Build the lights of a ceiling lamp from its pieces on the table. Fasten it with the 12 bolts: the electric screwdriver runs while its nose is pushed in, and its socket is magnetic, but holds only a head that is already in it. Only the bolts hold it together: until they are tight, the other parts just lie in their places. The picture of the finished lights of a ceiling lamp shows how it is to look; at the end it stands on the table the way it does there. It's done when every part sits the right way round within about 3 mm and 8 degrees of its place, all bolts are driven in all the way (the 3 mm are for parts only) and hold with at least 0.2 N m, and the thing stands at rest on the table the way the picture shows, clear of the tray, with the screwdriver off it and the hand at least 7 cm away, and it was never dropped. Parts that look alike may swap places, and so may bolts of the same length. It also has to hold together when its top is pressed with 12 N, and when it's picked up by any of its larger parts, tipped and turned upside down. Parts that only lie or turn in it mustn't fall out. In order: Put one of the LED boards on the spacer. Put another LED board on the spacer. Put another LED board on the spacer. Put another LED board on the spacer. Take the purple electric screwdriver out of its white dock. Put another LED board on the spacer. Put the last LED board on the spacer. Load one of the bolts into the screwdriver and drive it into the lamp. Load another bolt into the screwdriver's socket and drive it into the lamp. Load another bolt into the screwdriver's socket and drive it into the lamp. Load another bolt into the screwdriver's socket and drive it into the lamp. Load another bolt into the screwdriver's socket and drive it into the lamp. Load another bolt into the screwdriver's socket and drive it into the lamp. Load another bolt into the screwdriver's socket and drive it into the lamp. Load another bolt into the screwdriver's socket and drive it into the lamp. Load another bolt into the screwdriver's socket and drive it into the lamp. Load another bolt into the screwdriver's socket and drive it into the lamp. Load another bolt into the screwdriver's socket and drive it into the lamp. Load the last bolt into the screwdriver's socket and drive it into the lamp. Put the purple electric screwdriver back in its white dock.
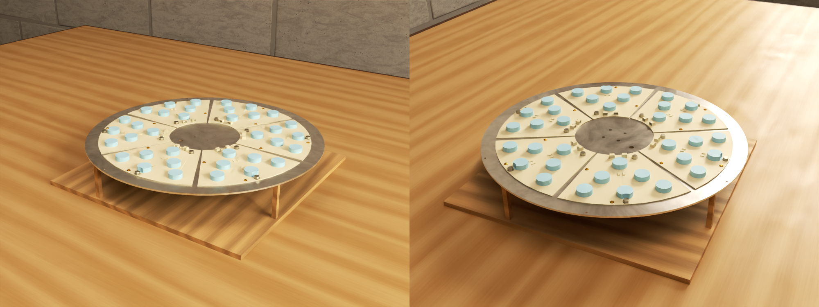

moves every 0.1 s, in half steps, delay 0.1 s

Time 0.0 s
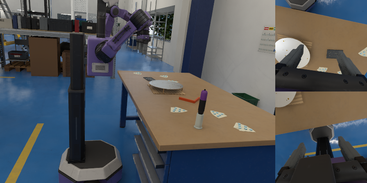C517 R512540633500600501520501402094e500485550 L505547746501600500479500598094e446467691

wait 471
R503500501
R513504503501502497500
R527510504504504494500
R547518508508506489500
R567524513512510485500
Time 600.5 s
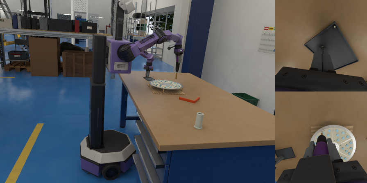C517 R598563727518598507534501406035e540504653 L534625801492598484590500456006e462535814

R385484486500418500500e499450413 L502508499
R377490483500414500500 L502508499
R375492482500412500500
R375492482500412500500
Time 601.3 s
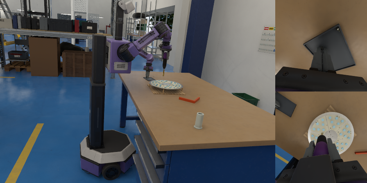C517 R563559723507598518593500464035e540496631 L534627801494598483593500463006e462535814

R423494489500448500500
R447494493501464502500
R469498496
hold
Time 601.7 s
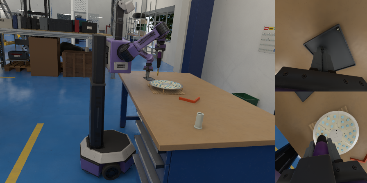C517 R551559721503598519599500489035e540496628 L534627801494598483593500463006e462535814

hold
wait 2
L497502499500500500500
hold
hold
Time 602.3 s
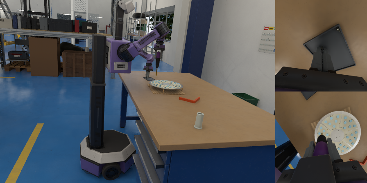C517 R550559721501598519600501493035e541496627 L534627801494598483593500463006e462535814

R500496500
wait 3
R500498500498500501500
L499502498500500500494
hold
hold
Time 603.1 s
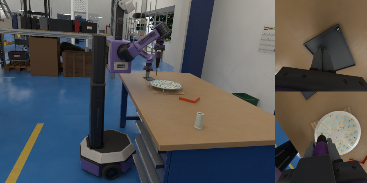C517 R550559721501598519600501493035e541496627 L534627801494598484593500463002e462535814

L500502500
hold
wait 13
L500496500
L499486498
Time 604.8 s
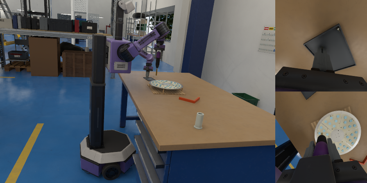C517 R550559721500598519600501493035e541496627 L534627801494598484593500463002e462535814

L499460498500496500500
L498432496504492500500
L496424484513474498500
L497436468522450495500
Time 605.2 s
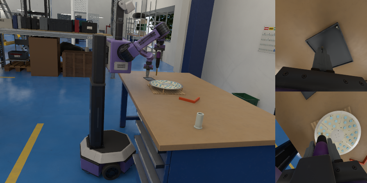C517 R550559721500598518600501493035e541496627 L534619800495599485594500466002e459532814

L498458452531428495500e487476497
L498478443538416496500
L496490439540410500500
L492496439542408504500
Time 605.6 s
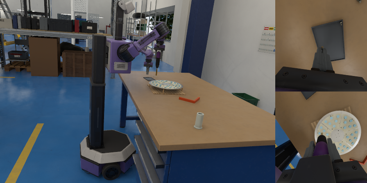C517 R550559721500598518600501493035e540497627 L533614793499600502600501505002e459528814

L489496438540408509500e596436459
L486498437540408513500
L485496438537408520500
L484496437537406524500e625442415
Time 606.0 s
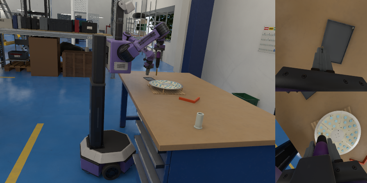C517 R550559721500598518600501493035e540496628 L532614785490598518589501545002e470520809

L485494434532406529500
L484494428530406532500
L482494424524408535500e598484410
L481494422521408537500
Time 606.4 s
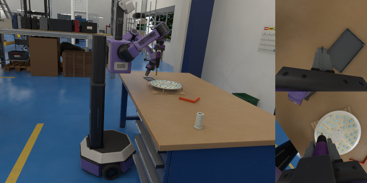C517 R550559721500598518600501493035e541496628 L529613773462590522553501585002e492512792

L483494421515408539500
L484492419511408539500e559522444
L486492415505408542500
L488492414501408542500
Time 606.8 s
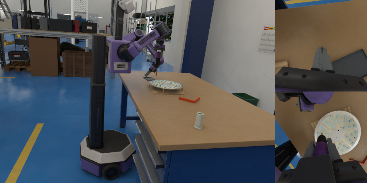C517 R550559721500598518600501493035e541496628 L526612763440580507513501599002e501513784

L490492413494408541500e522540495
L493492414489408541500
L496492412484408539500
L498492411479406538500
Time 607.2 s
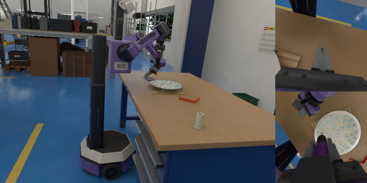C517 R550559721500598519600501493035e541496627 L525611749429565474467501594002e505518781

L501490417477412534500
L503490425476418528500
L503490438478432522500
L503492452481446516500
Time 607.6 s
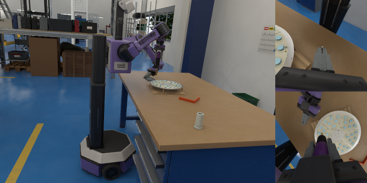C517 R550559721500598519600501493035e541496627 L525609736439548438429501570002e503523787

L502494468487464509500e473516536
hold
L500498491496490502500
hold
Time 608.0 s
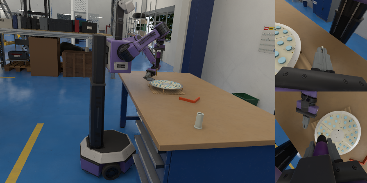C517 R550559721500598519600501493035e541496627 L526608731450540424417501555002e499525792

L499500498
hold
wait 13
R494498501e502506499
R485500505
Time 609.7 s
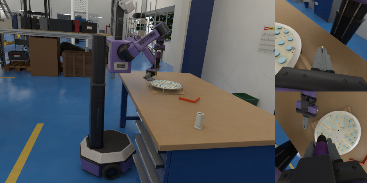C517 R550559721500598519600501493035e541496627 L526608731450540423416501554002e499526793

R464500518
R438500533
R412500551
R389502560497500499500
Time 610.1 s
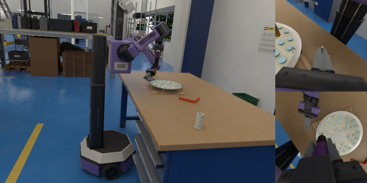C517 R546559723500598519600501493035e540496629 L526608731450540423416501554002e499526793

R387508561e468478570
R404518550
R432522534
R462522519
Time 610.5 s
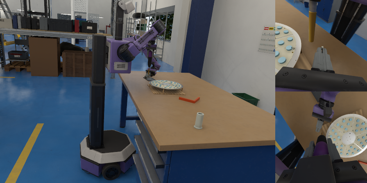C517 R529561733501599517600500493035e535492641 L526608731450540423416501554002e499526793

R482514509
R493508504 L500498500
R498504501 L500498500
hold
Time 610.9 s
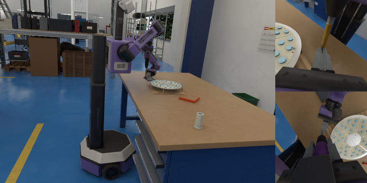C517 R526564734501598517600501493035e534492643 L526608731450540423416501554002e499526793

hold
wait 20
R502498499
R502500499
hold
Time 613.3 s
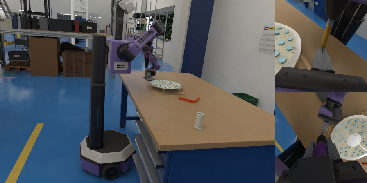C517 R526564734501598517600501493035e534493643 L526608731450540423416501554002e499526793

R500502500500502500500
R501500502500516500500
R501500502500534500500
R500500500500548500500
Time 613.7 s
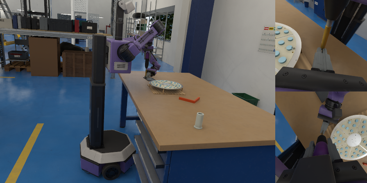C517 R526564735501598517600501491035e534492643 L526608731450540423416501554002e499526793

R498500496500554500500e466472508
R499498494500554500500
R503498492500556500500
R508498494500556500500
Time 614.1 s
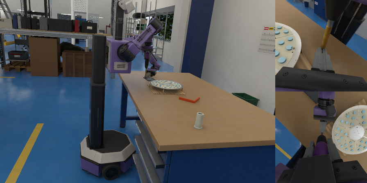C517 R526565735505598517594501467035e530488644 L526608731451540423416501554002e499526793

R510498497499556498500
R507498501499556498500e462480519
R504498503499556498500
R499498503501556497500
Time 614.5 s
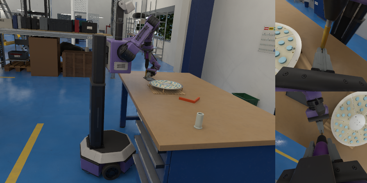C517 R528565734509599514581501441035e524485646 L526608731451540423416501554002e499526793

R497498499501556497500
R498498496501556497500
R500498496501556497500
R502498495502556499500
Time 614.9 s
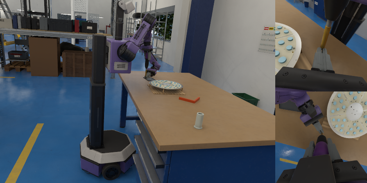C517 R528565734514599510560500420035e517482649 L526608731450540423416501554002e499526793

R502500495502556499500e468490516
R502500495502556499500e485498514
R500500496502550499500e503506510
R499500498500530500500e518510504
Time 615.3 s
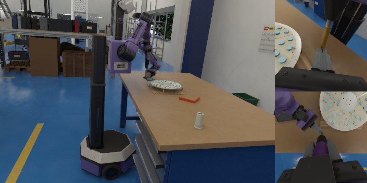C517 R528565733516598506531500405035e512480652 L526608731451540423416501554002e499526793

R500500500500510500500e526512498
R501500502500496500500
hold
hold
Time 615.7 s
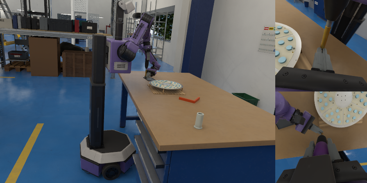C517 R528565733517598504524500403035e515482652 L526608731451540423416501554002e499526793

hold
hold
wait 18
R500500500502498499500
R499500498502486499500
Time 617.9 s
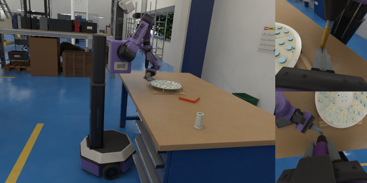C517 R528565733517598504525500403035e516482652 L526608731451540423416501554002e499526793

R496500497502470499500
R497498499500456500500
R500498500500448500500e541516479
R504500503500446500500
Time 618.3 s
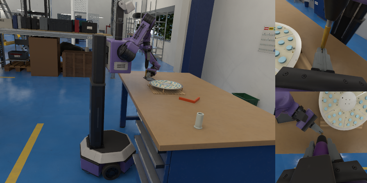C517 R528565733516598507539500408035e517482650 L526608731451540423416501554002e499526793

R503500505500444500500
R501500506500444500500
R495500507500444500500
R494500505500444500500
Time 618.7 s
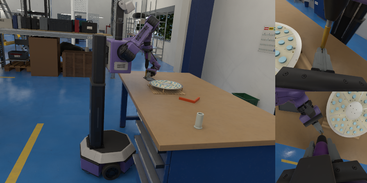C517 R528565734513599511563500423035e524485648 L526608731451540423416501554002e499526793

R492500502502444499500e538526483
R495498498503444501500
R497498495501444502500
R500498496501444502500
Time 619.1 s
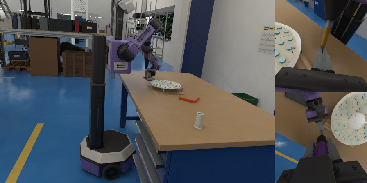C517 R527565734509599515585500447035e531490645 L526608731450540423416501554001e499526793

R498498501501444502500
R497500504499444503500
R497500504499444503500e538538495
R496500502501444502500
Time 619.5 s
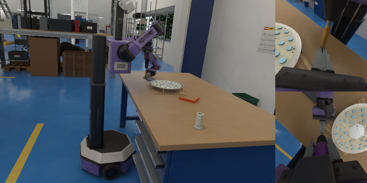C517 R526565734504599516597501474035e536494643 L526608731450540423416501554002e499526793

R496498500501446502500
hold
R497498499500486500500
R497498499500502500500
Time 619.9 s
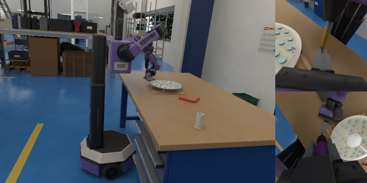C517 R526565734499599517600501496035e539498643 L526608731450540423416501554002e499526793

hold
hold
R500498500
hold
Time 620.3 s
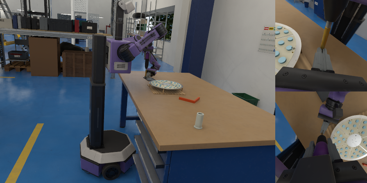C517 R526565734500599517600501494035e539498643 L526608731450540423416501554002e499526793

R500498500
hold
hold
hold
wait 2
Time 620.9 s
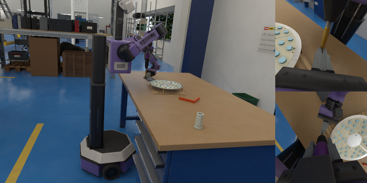C517 R526565734500599517600501494035e539498643 L526608731450540423416501554002e499526793

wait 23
L499500498500500500514
L499500498500500500509
hold
hold
L503500505
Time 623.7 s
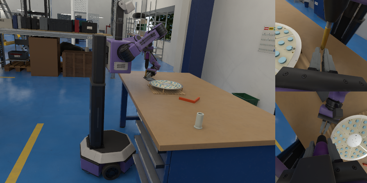C517 R526565734500599517600501494035e539498643 L526608731450540423416501554011e499526793

L510502515
R501492497 L517506534504506498500
R504482496 L523510560508520494503
R521478487 L523510582514542488500
